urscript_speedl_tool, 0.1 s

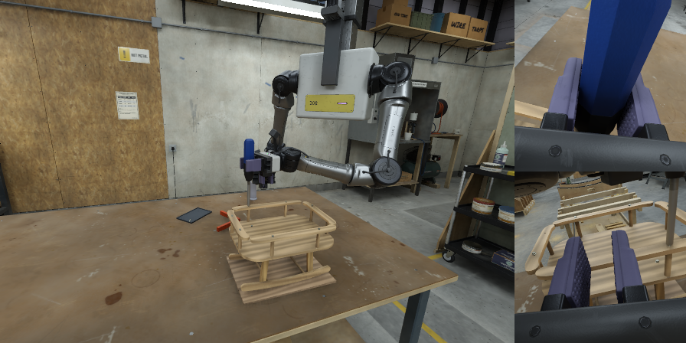R 45 263 902, 18 -17 -97, -98 0 -18, 22. L -31 178 773, -87 1 -49, -49 0 87, 32. Base. Camera 519, 1 25 97, 100 -3 0

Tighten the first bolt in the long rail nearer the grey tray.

speedl(in_tool([0.000, 0.000, 0.000, 0.00, 0.00, 0.00]), a=5) # right
rq_move(195) # right
speedl(in_tool([0.000, 0.000, 0.000, 0.00, 0.00, 0.00]), a=5) # left
rq_move(201) # left
set_base([0.000, 0.000, 0.00])
